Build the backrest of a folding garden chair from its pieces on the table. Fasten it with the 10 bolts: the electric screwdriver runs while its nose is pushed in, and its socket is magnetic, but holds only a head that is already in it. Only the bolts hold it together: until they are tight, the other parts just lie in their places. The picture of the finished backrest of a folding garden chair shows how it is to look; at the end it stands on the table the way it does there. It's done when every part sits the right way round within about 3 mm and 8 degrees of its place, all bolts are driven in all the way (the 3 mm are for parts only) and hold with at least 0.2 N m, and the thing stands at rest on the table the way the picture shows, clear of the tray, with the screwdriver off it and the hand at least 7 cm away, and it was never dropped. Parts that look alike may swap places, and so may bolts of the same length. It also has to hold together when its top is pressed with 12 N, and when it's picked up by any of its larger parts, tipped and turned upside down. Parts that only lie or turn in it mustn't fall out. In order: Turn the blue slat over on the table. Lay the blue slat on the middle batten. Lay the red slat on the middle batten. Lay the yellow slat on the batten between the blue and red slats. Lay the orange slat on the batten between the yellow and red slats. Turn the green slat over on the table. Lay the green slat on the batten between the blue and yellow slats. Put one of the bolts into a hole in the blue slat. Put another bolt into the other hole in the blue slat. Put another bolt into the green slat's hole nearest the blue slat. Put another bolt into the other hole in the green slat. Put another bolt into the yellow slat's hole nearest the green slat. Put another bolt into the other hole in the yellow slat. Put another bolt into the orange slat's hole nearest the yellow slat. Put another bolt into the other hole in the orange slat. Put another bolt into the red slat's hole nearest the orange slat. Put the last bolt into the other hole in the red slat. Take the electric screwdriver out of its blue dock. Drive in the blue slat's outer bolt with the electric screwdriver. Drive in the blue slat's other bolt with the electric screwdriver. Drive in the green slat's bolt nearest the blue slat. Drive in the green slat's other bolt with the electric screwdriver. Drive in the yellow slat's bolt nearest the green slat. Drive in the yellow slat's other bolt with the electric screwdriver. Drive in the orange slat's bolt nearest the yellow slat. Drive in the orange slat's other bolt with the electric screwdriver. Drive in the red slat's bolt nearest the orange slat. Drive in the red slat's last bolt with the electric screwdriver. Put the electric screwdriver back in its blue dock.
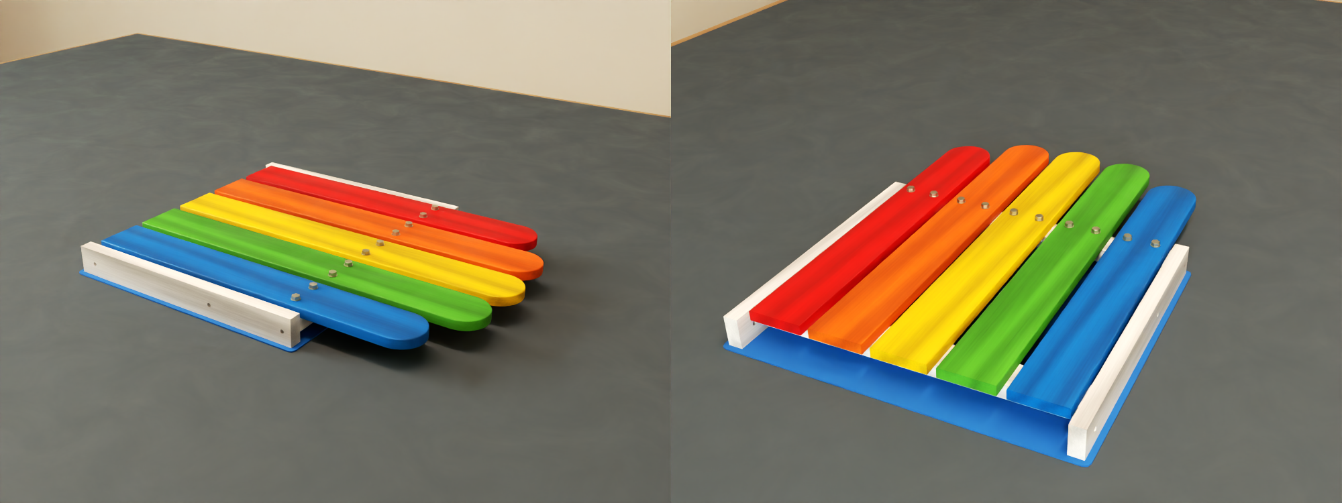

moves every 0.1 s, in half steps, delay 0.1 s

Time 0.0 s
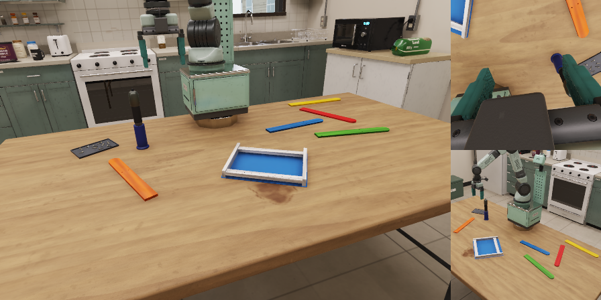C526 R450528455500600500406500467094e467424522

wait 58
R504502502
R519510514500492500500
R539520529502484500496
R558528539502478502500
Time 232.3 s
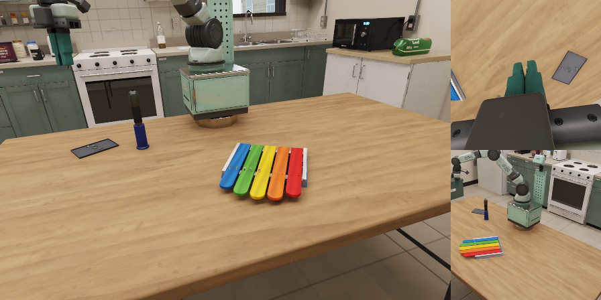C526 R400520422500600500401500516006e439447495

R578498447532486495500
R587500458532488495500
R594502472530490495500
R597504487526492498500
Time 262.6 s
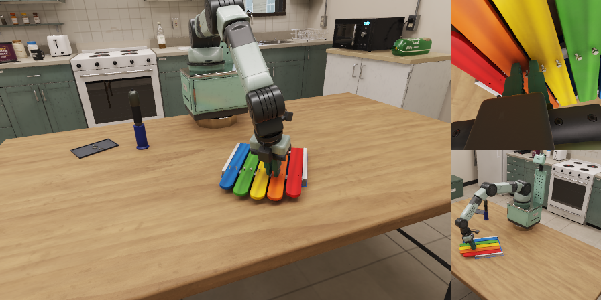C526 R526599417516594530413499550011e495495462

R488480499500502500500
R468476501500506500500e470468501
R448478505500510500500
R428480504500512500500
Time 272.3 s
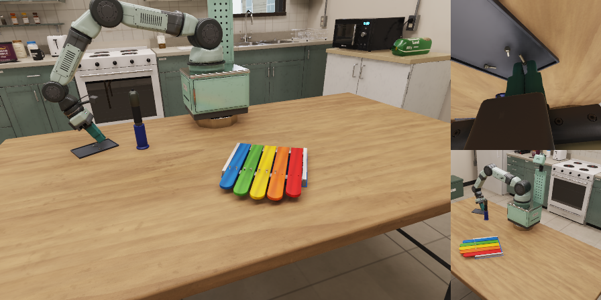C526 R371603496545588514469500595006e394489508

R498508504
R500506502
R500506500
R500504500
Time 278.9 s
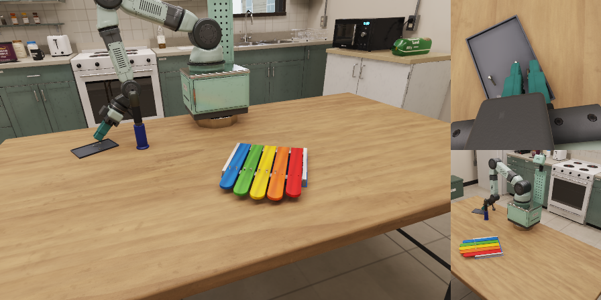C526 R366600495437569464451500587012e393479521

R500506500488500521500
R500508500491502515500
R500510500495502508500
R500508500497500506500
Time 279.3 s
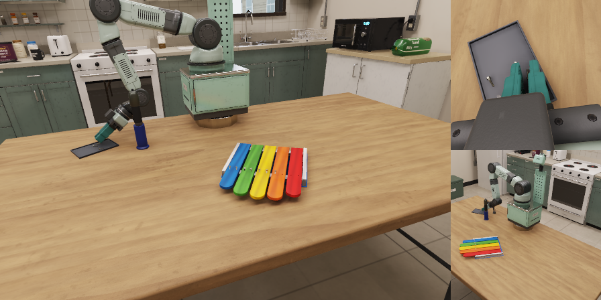C526 R366602495429558460451500587012e390488520

R500506500
R500504500
R500504500
hold
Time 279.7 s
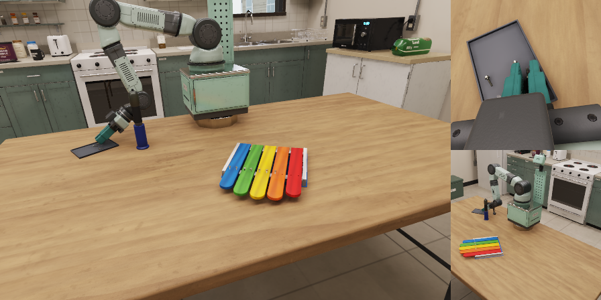C526 R366603495428557460451500587012e389490520

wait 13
R500500500500500500488
hold
hold
hold
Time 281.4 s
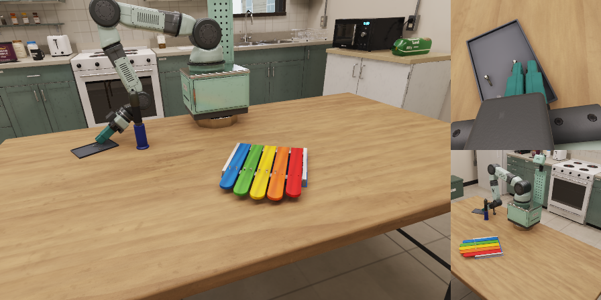C526 R366603495428557460451500587006e389490520

R500496500500500498500
R500488500502500498500
R500480500503500494500
R500476500507500487500
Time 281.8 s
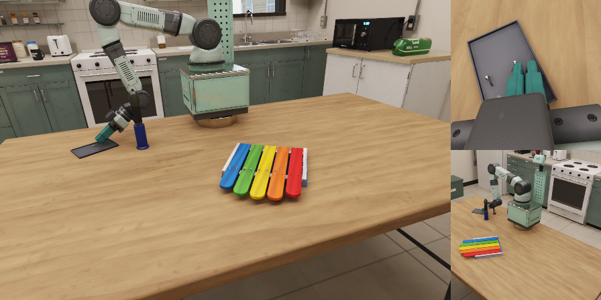C526 R366601495429559460451500587006e390486520

R498476500510500481500
R498478500516500475500
R498480496517500470500
R495484486515498471500
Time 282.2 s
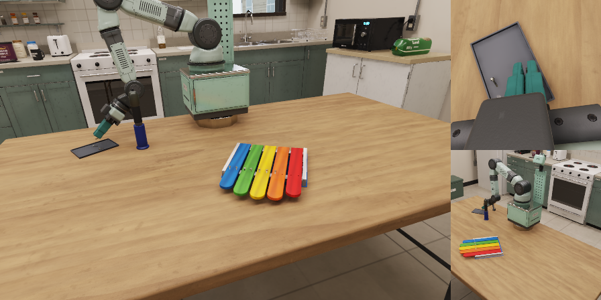C526 R366596495440572466451500587006e396471521

R493486468514494475500
R489486447512490479500
R484488429511488485500
R478490412507486489500
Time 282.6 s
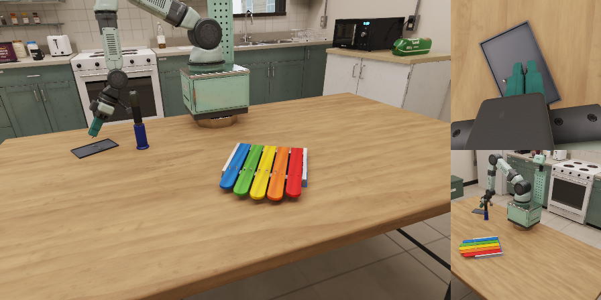C526 R363593484456585472445500584006e403464515

R478494406505484492500
R483496403505482493500
R489498403505482493500
R493500400505482493500
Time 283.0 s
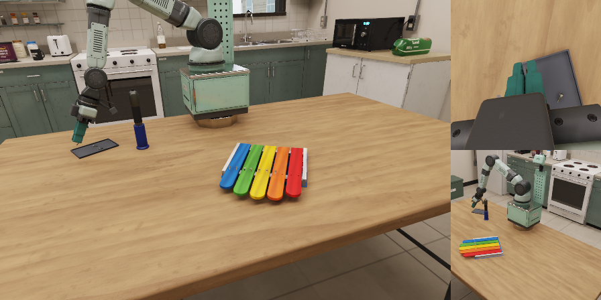C526 R360592465464589470436500577006e407467505

R497500396505482493500
R501498394506482495500
R504496391506480495500
R509496393507480493500
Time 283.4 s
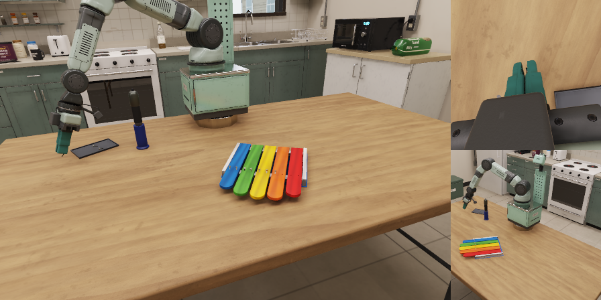C526 R359592442473592470426500567006e412475493

R515496394507480493500
R525500397508478495500
R535502401508478495500
R542504402508478495500
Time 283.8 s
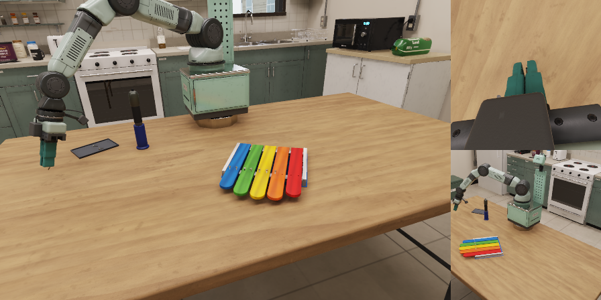C526 R364591418482595473416500554006e416487482

R548502411510478495500
R561498420510476495500
R571496436510476495500
R580500453510478495500
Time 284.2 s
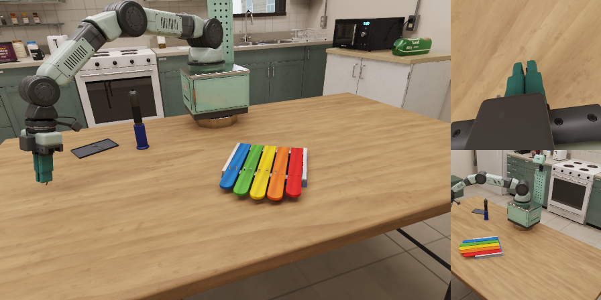C526 R376591400490597478408500539006e423500474

R591504464512476497500
R596502469512476497500
R600500473512476497500
R596498475512476497500
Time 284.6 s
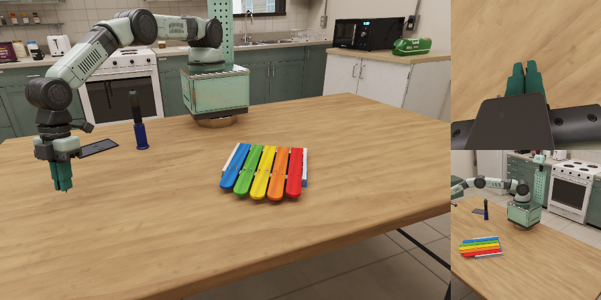C526 R396592392496599485402500521006e433502468

R596498477512474497500
R599500485512474499500
R604498491512476499500
R604498495512478501500
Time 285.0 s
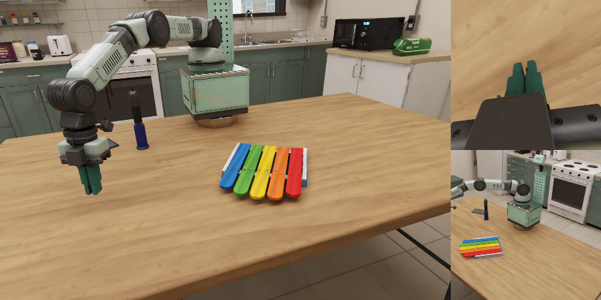C526 R421591388500600495400500500006e444503464

R610498498512476501500
R605498503512476501500
R603500503512478501500
R601504503512478501500
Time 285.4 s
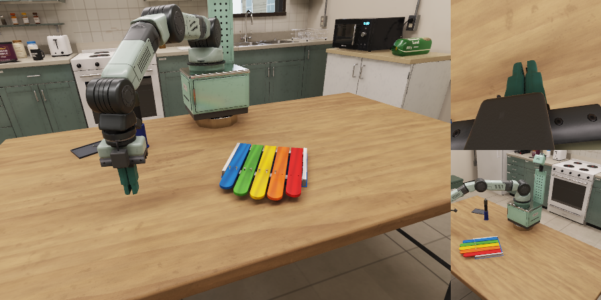C526 R445591388499600504402499482006e457501460

R601506507512478501500
R599504511510478503500
R598502513510480503500
R598502513510480503500
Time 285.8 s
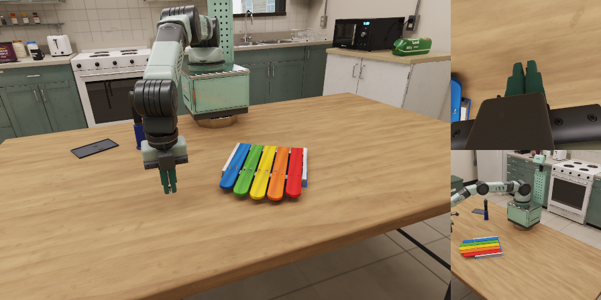C526 R464592390496599511405500468006e470502459

R602502515508480503500
R600500519508480503500
R596498524508482505500
R595500528508482505500
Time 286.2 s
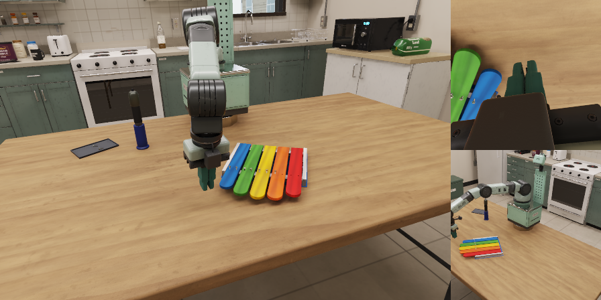C526 R486592394491598517411500454006e484504459

R597500532508482503500
R592500536508482503500
R588500540507484505500
R590498544507484505500
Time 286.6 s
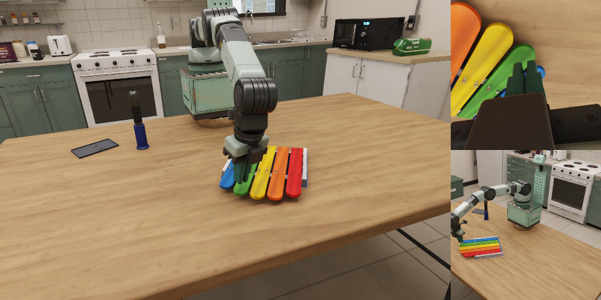C526 R507592401485597521419500442006e497503462

R588500546506484503500
R586502547506486503500
R578506541506488503500
R561508535504490504500
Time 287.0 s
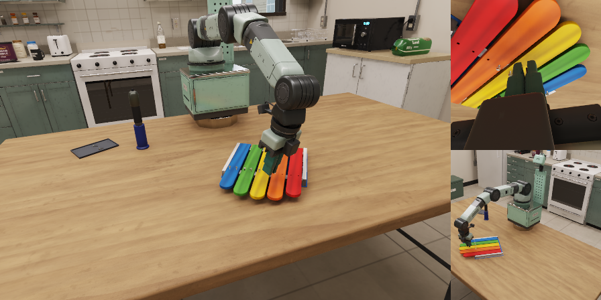C526 R526592411479595523426500433006e509503466

R545512528502492504500
R523514512
R512516503
R504510500
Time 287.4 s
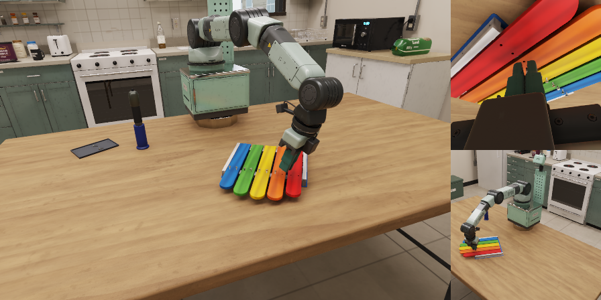C526 R534595416476594523429499430006e513507468

R502504500
R500502498
hold
hold
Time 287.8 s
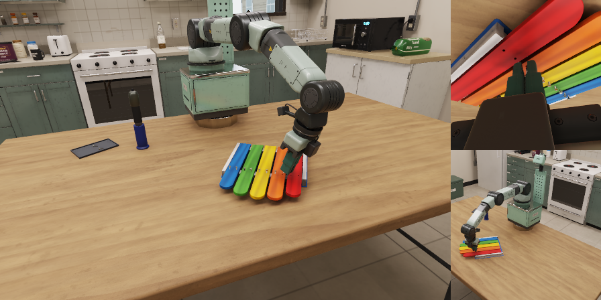C526 R535596416476594523429499430006e513508468

hold
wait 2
R498500502
R496502504
R496504502
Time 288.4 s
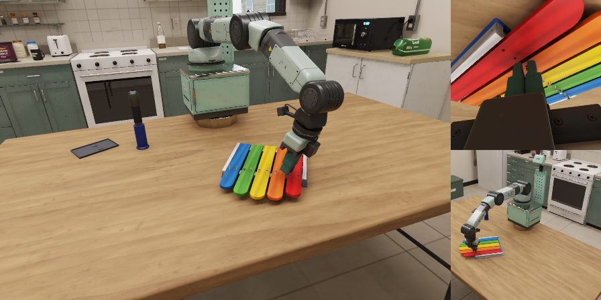C526 R534596416476594523429499430006e513507468

R498504502
R500504502
hold
R500504500
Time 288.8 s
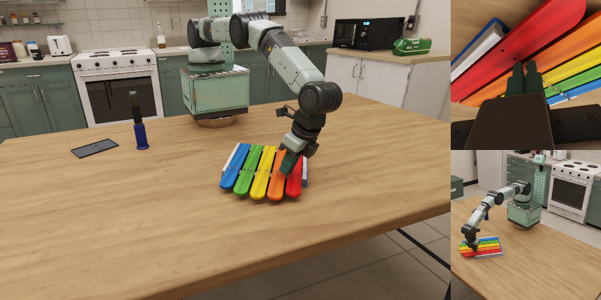C526 R534597416476594523429499430006e513507468

R500504500
R500506500
hold
R500506500
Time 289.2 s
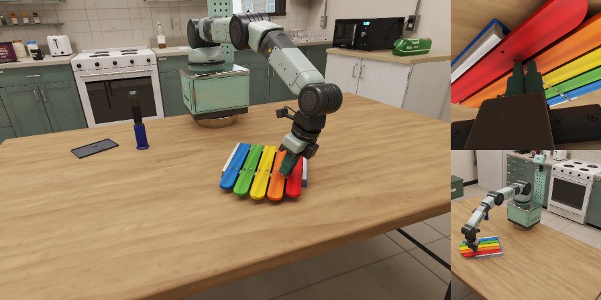C526 R534598417476594524429499430006e513507468

R500506500
R500504500
hold
hold
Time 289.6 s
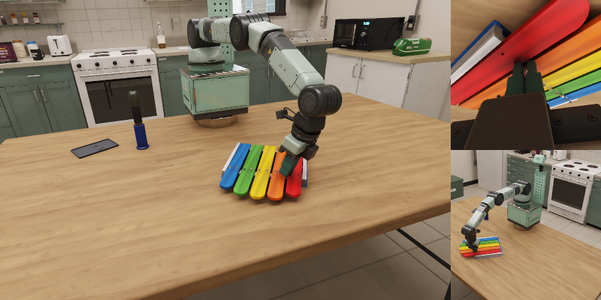C526 R534599416476594523429499430006e513508468

hold
hold
hold
hold
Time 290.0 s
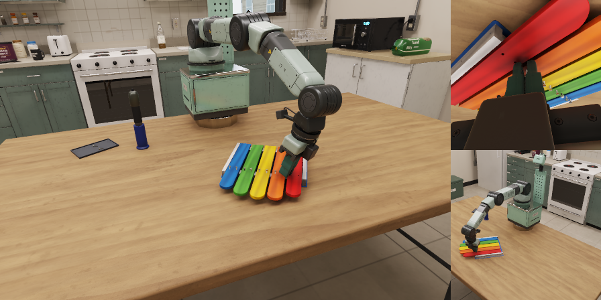C526 R534599417476594523429499430006e513508468

hold
hold
hold
hold
hold
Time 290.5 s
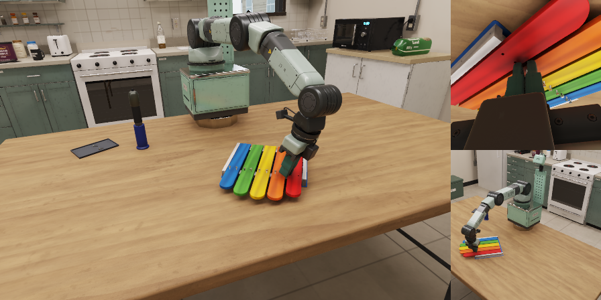C526 R534599417476594523429499430006e513508468

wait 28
R502500500500500500515
R502500500500500500505
hold
hold
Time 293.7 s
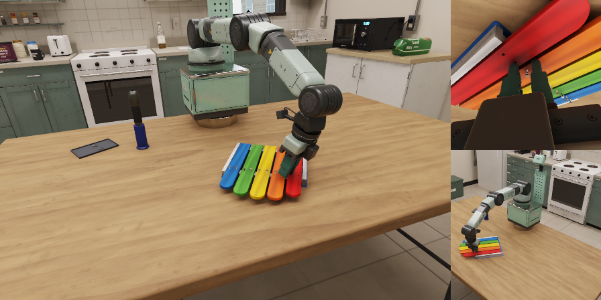C526 R534598416476594523429499430017e513508468

hold
hold
R496496500
R492486501500498500500
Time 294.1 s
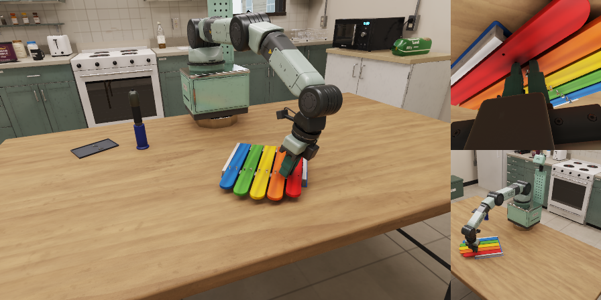C526 R534598417476594523429499430011e513507468

R480478496498496498500
R459474490498496496500
R436476484495494494500
R420484477495492494500
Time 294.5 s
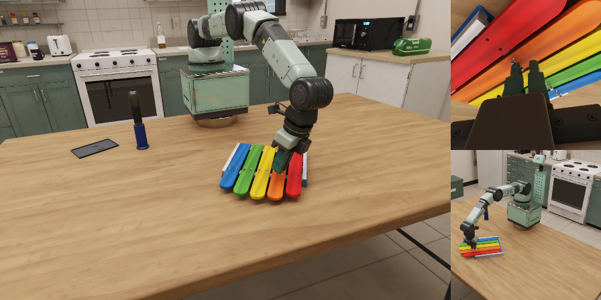C526 R523593414478596520432500427011e508497466

R408490476493490495500
R402496481493488493500
R400496487493488493500
R403496491495490492500
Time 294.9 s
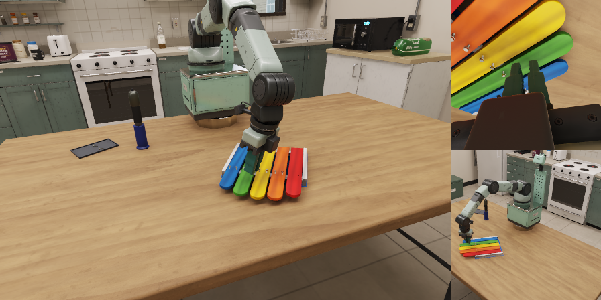C526 R504592410481597514438499422011e494486464

R407498494495490492500
R402500499493490493500
R398498505493488491500
R404500508495488490500
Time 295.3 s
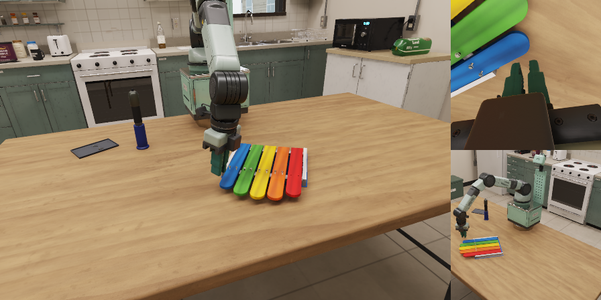C526 R482592410487599508445500417011e479479464

R406500508495490492500
R402496509495490492500
R407496512495490490500
R411496520495490490500
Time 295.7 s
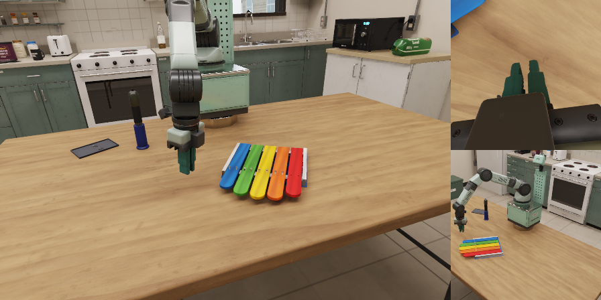C526 R461591412493600504451500413011e462474467

R412500526495488490500
R408504528495488490500
R408504530495490490500
R413502536495490490500
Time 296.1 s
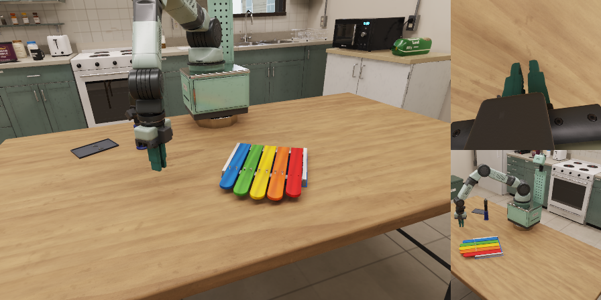C526 R441592418500600500459500409011e444472473

R413500542497488490500
R416498544497488490500
R414500546497490490500
R416504550497490490500
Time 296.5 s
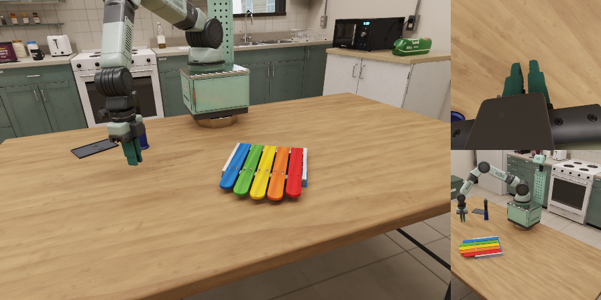C526 R420592429509600497468500405011e426472482

R416506554497488490500
R423504555497488490500
R421500559497488488500
R421498561497488488500
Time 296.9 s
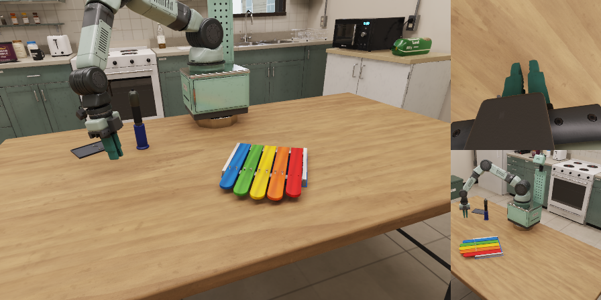C526 R405592439516599496476500403011e410474495

R420498567497488490500
R426498569497488490500
R432500572499490488500
R440500574499490488500
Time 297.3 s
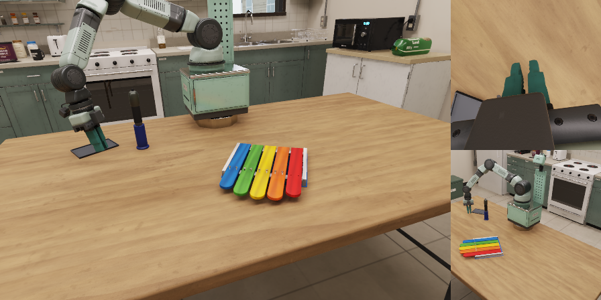C526 R388592455524597496485500401011e397478511

R441500580499488488500
R445500579499488488500
R445506583499488488500
R451516581499488490500
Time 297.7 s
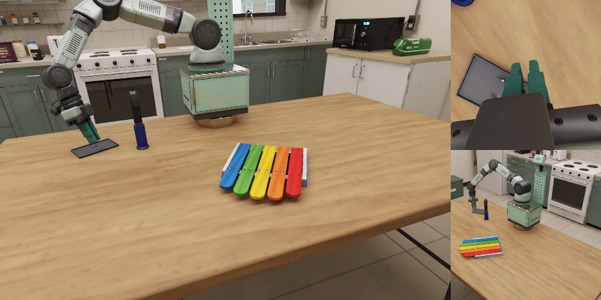C526 R375592472533594497494500400011e390482525

R455524578501488490500
R466528565501490492500
R475526552501494494500
R485518533502496496500
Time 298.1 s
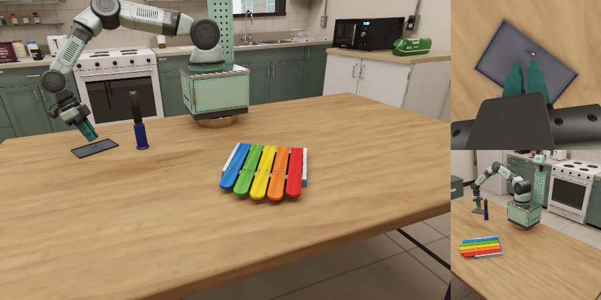C526 R367598487539592500501500400011e386490533

R491508515500498498500
R496502504
hold
hold
